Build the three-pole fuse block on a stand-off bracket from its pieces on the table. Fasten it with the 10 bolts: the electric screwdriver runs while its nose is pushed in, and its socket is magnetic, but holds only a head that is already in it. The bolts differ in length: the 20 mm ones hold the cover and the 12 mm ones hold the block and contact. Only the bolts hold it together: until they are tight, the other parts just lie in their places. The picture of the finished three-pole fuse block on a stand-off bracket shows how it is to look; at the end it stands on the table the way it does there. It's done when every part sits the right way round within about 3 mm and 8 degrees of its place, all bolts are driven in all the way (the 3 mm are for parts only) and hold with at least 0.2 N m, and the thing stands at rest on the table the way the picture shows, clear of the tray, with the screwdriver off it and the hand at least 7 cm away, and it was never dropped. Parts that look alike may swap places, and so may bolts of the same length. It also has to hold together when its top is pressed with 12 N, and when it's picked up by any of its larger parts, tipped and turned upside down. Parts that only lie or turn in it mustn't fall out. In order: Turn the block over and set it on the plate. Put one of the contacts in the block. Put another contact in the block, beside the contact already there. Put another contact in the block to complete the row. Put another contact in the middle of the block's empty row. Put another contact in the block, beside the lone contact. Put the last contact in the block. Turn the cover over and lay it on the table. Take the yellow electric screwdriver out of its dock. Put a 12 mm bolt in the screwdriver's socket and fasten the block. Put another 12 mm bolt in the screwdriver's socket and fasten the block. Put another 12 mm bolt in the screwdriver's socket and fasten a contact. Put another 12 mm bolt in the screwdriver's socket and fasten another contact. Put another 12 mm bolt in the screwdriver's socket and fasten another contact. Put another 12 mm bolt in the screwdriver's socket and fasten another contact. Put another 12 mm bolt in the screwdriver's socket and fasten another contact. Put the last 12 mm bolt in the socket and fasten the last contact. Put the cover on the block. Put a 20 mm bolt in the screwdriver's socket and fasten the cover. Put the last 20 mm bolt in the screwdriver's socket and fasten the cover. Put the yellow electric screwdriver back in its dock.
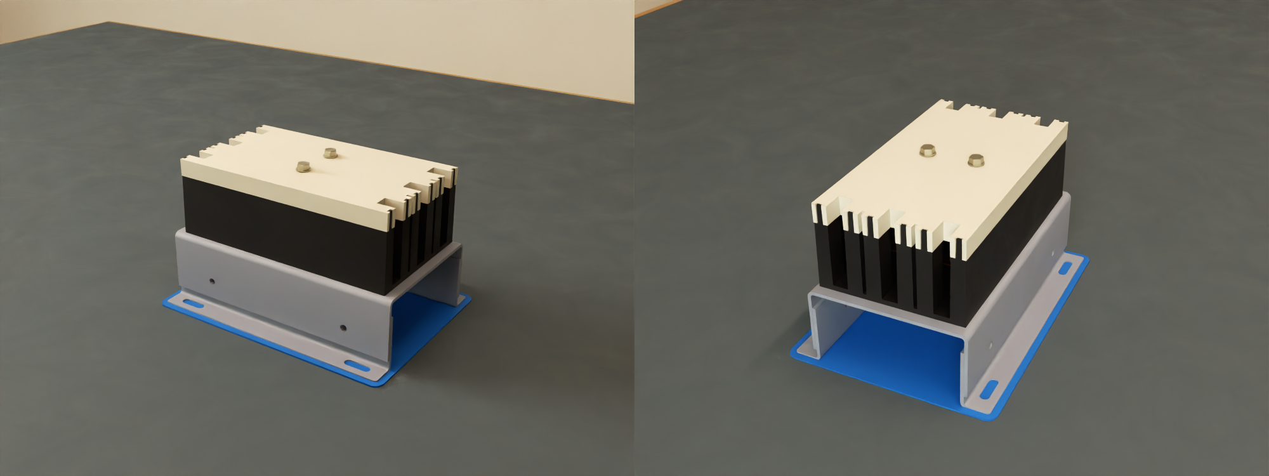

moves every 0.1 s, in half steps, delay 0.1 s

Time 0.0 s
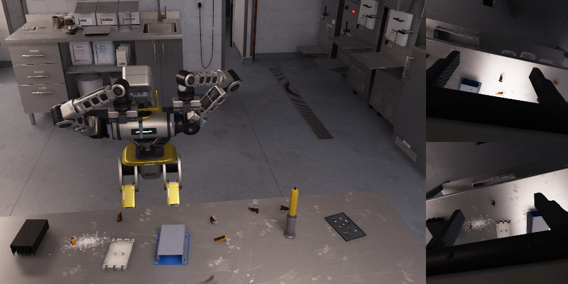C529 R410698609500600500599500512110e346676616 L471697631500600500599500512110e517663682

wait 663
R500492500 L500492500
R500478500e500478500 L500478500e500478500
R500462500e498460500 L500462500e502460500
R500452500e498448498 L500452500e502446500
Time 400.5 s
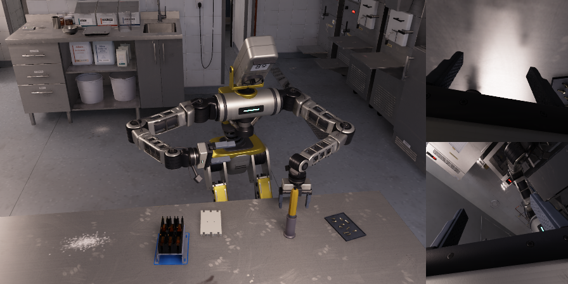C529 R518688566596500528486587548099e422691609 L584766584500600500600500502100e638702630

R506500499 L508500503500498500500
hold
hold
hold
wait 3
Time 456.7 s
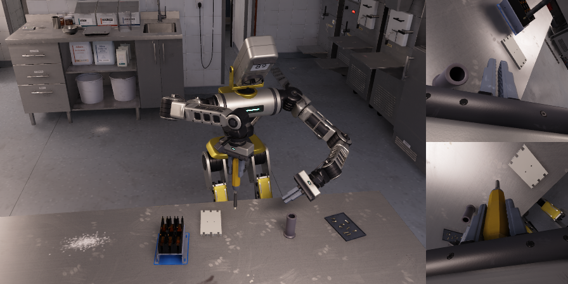C529 R514701545500600500417500556028e457656590 L570740558419552474444445562006e641717640

R412506459 L574514497564456485500
R412508459 L574520497562452485500
R412510461 L572522497560450485500
R412510461 L572524497556446484500
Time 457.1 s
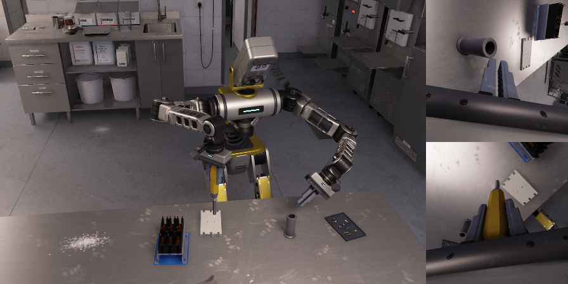C529 R495703536500600500417500556028e449660591 L586743558434572478425434510006e644708638

R412508461 L572524497552444483500
R412508459e485508505 L574524497548442482500
R414508462 L573526499544438482500
R417508464 L573530499540436479500
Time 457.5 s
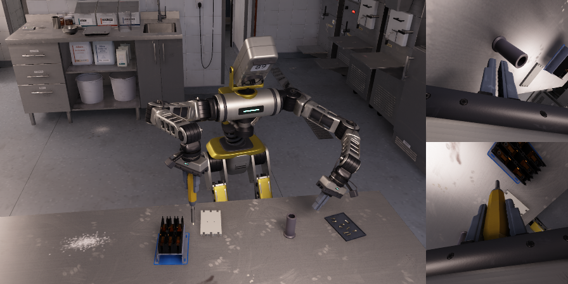C529 R478705529500600500417500556028e446662592 L599748557449585484424447462006e644703636

R425508468 L575534500539434479500
R436506472 L576534498535434478500
R447510476 L573540499531434475500
R468514484 L571544499527434474500
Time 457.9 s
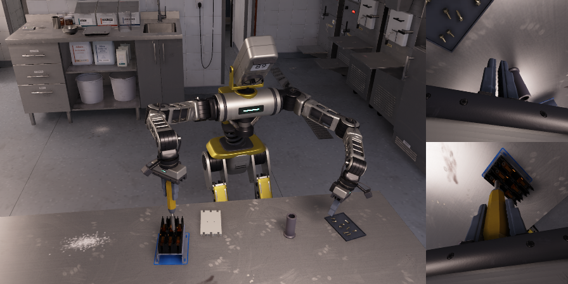C529 R460708521500600500417500556028e446665591 L618756557473596491453478414006e642699633

R487520494 L567546500521436475500
R498516500 L559542501514444478500
R502510502 L547536500510454481500
R502504500 L535528498506466487500
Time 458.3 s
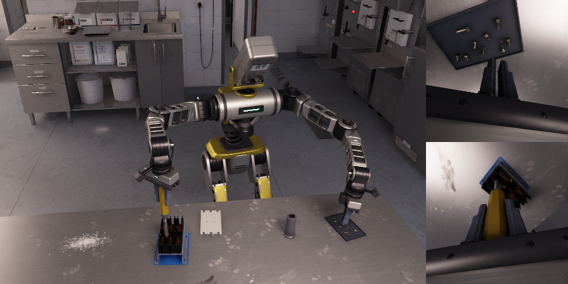C529 R457711520500600500417500556028e446667590 L631765557492600497493497400006e638700629

L525520498504476491500
L516512499503484492500
L508508499503490494500
hold
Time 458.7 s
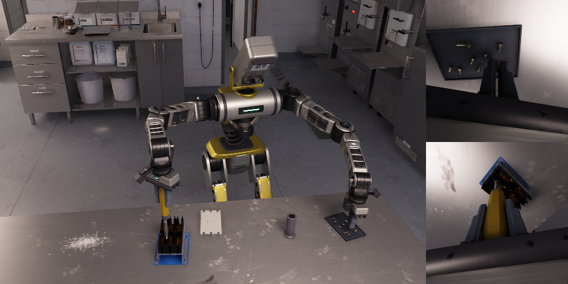C529 R458712520500600500417500556028e446667590 L636769556499600500509500400006e636701628

L502502500
hold
hold
hold
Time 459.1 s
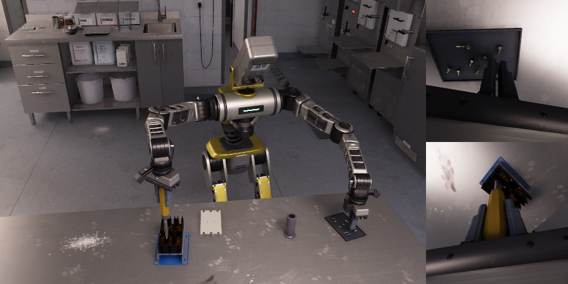C529 R458712520500600500417500556028e446667590 L636769556500600500511500401006e635701627

hold
hold
hold
hold
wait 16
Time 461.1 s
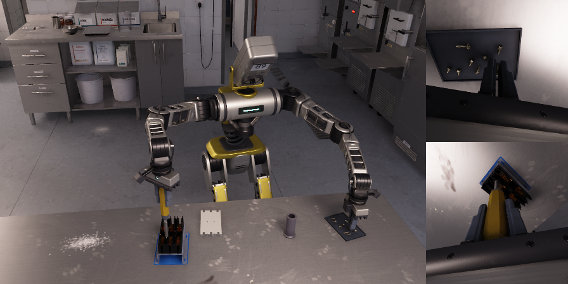C529 R458712520500600500417500556028e446667590 L636769556500600500511500401006e635701627

hold
hold
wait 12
R500500500
R498504500
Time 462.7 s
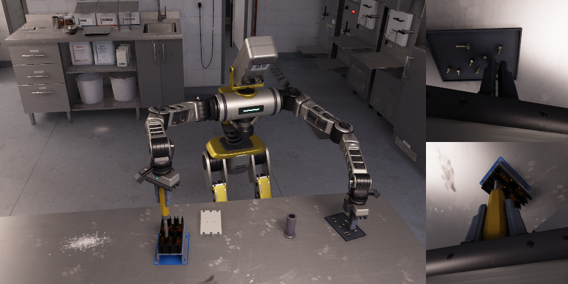C529 R458712520500600500417500556028e446667590 L636769556500600500511500401006e635701627

R498508500
R498508500
R498508498
R498506498
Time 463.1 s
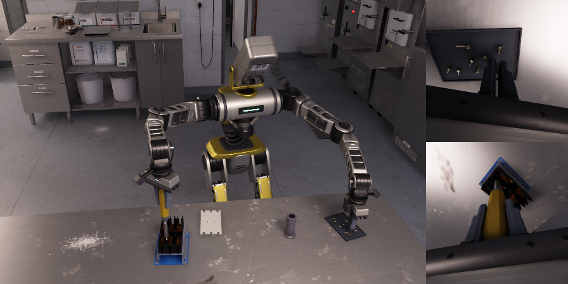C529 R457714519500600500417500556028e446668590 L636769556500600500511500401006e635701627

R498506498
R496506499
R496508499
R498510500
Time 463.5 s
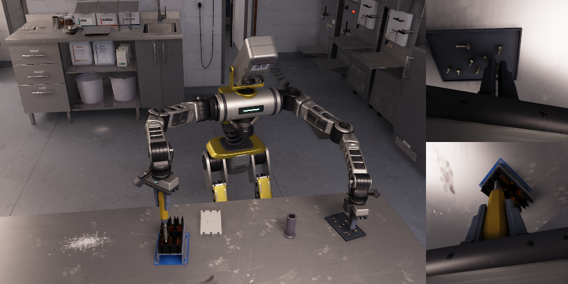C529 R456716519500600500418500557028e446669590 L636769556500600500511500401006e635701627

R500508500
R500504500
R500502500
R500502500
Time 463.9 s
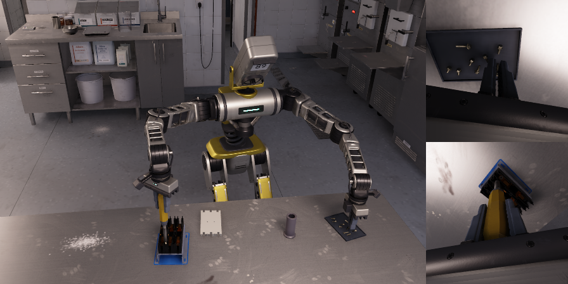C529 R456718519500600500417500556028e445670590 L636769556500600500511500401006e635701627

R500502500
R500502500
R500502500
R500504500
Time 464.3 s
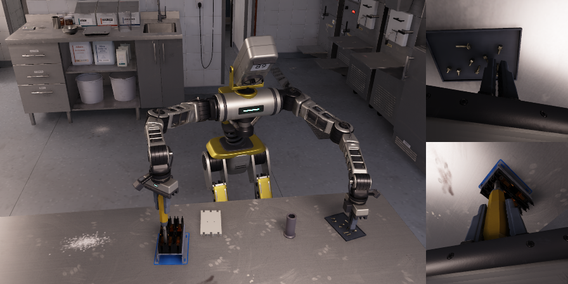C529 R456719519500600500417500556028e445670590 L636769556500600500511500401006e635701627

hold
R500502502
R500504502
R500504500
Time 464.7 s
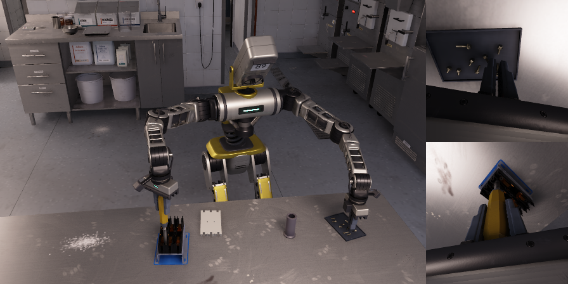C529 R456720519500600500417500556028e445670590 L636769556500600500511500401006e635701627

R502504500
R502506500
R500508500
R500508500
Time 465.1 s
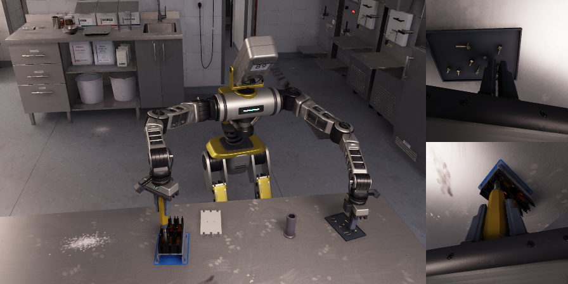C529 R456721519500600500417500556028e445671590 L636769556500600500511500401006e635701627

R500508500
R500508500
R500510500
R500510500
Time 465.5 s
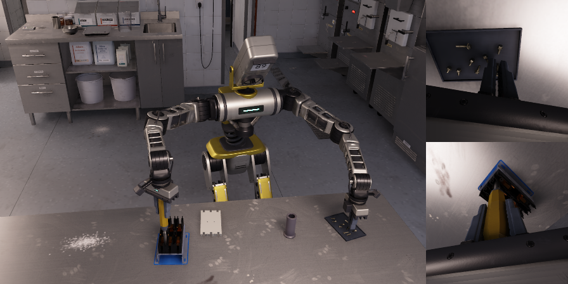C529 R456724519500600500417500556028e444672590 L636769556500600500511500401006e635701627

R500508502
hold
hold
R500498500
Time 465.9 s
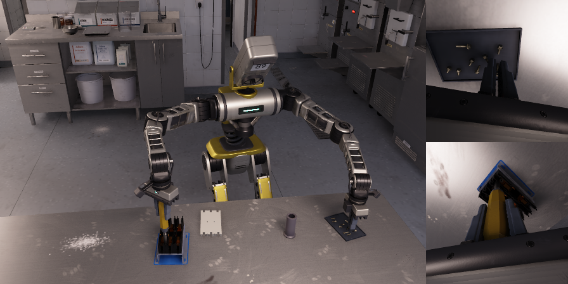C529 R456725519500600500417500556028e444673590 L636769556500600500511500401006e635701627

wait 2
R502502500
R502506500
R500510500
R500514500
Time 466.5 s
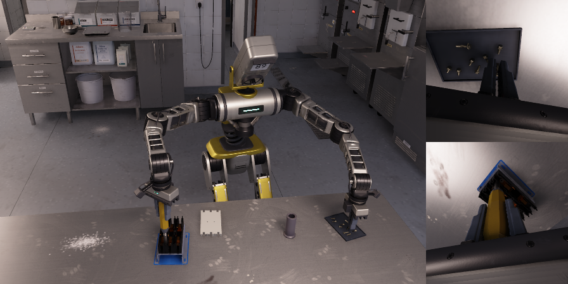C529 R456726519500600500418500557028e444673590 L636769556500600500511500401006e635701627

R500514500 L500500500
hold
R498512500
hold
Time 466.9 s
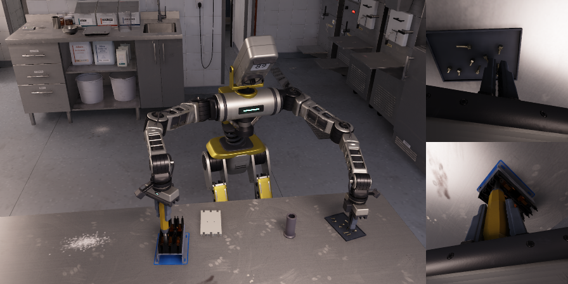C529 R457727519499600500418500557028e444673590 L636769557500600500511500401006e635701627

R498514500
R500514500
hold
hold
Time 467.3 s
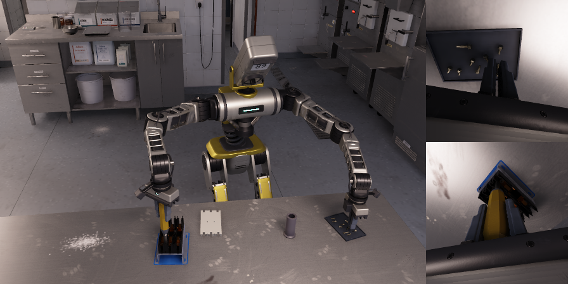C529 R456727519499600499417500556028e444673590 L636769557500600500511500401006e635701627

R500514500
R500514500
R498514500
R498514500
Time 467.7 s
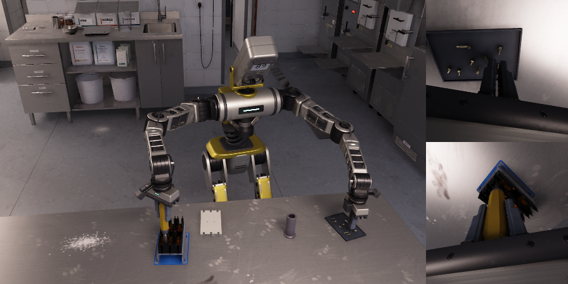C529 R457727519499600500417499556028e444673590 L636769557500600500511500401006e635701627

R498514500
R498516500
hold
hold
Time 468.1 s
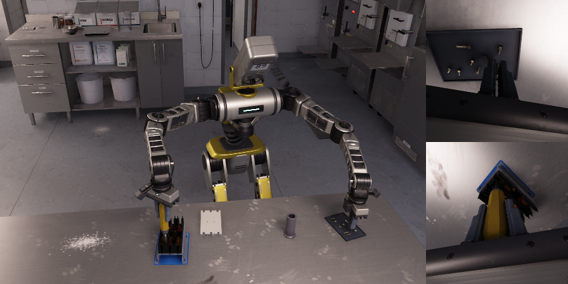C529 R457728519500600500417500556028e444674590 L636769557500600500511500401006e635701627

hold
R500518500
R498516500
hold
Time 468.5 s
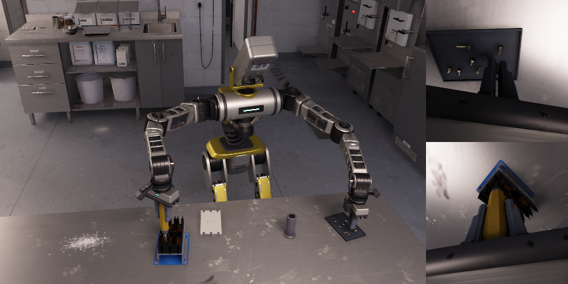C529 R457728519499600500417500556028e444674590 L636769557500600500511500401006e635701627

hold
hold
R500516500
R498516500
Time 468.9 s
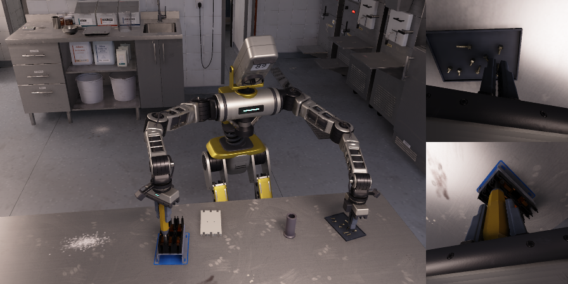C529 R457728519499600500417500556028e444674590 L636769557500600500511500401006e635701627

hold
R498518500
R500516500
hold
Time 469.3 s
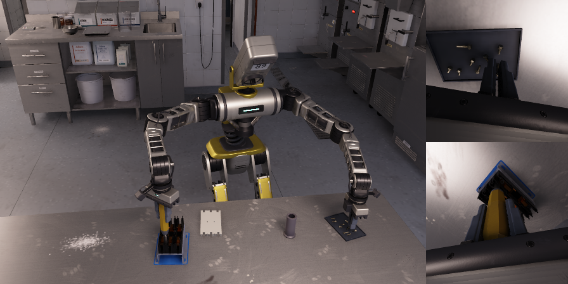C529 R457728519499600500417500556028e444674590 L636769557500600500511500401006e635701627

hold
hold
hold
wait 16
Re491522502
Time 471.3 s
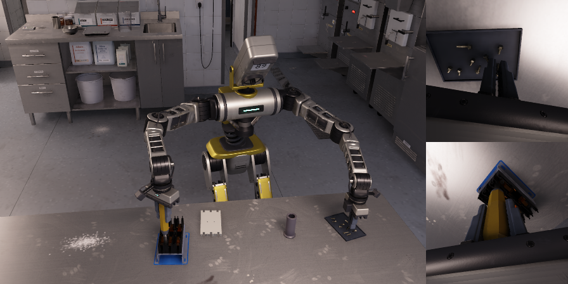C529 R457728519499600500418500557028e444674590 L636769557500600500511500401006e635701627

hold
R498508500
R498500498
hold
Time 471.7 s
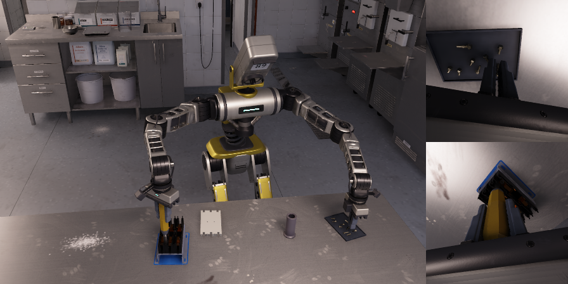C529 R456728519500600500418500557028e444676590 L636769557500600500511500401006e635701627

R500504500
hold
hold
hold
hold
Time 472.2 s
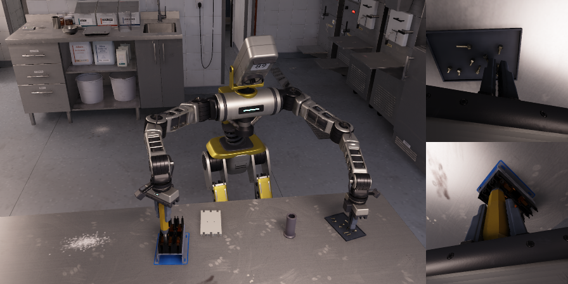C529 R456728519500600500418500557028e443676590 L636769557500600500511500401006e635701627

R500510500
R500514500
hold
R498512500
R498514500
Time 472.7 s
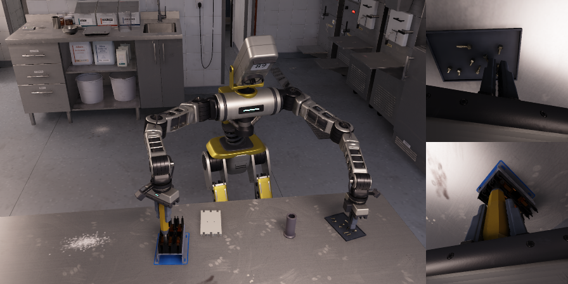C529 R457728519500600500417500556028e443676590 L636769557500600500511500401006e635701627

hold
R500514498
R500516498
hold
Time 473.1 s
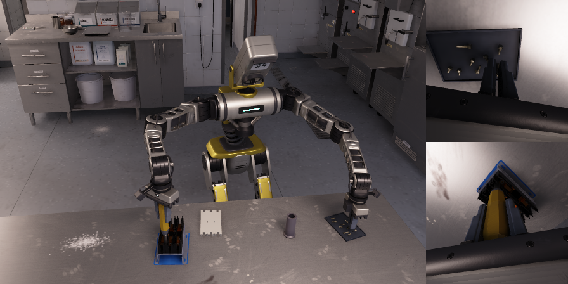C529 R457728519500600500418500557028e444676590 L636769557500600500511500401006e635701627

R498516500
hold
hold
hold
